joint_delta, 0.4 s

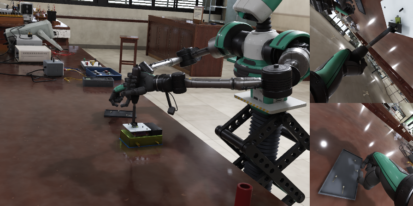R joints 50 59 -54 100 31 -65 69, 577 -324 22, 5 3 -100, 90 -43 4, 2, tips 18 35 107, 18 59 108, 6 44 74, -10 41 66, -21 39 60. L joints 86 44 -89 91 -2 -6 -10, 700 64 210, 99 -8 -10, 10 99 14, 0, tips 35 -64 103, 20 -39 66, 5 -38 66, -10 -34 61, -22 -33 59. Torso joints 211. Base. Camera 1106 1400 540, -37 -89 -26, -93 36 8

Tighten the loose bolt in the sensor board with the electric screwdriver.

R501499500499501500499501t500500499i500500500m500500500r500500500l500500500 L483498514496490502497500t500499499i501494493m500492493r500493492l500493491
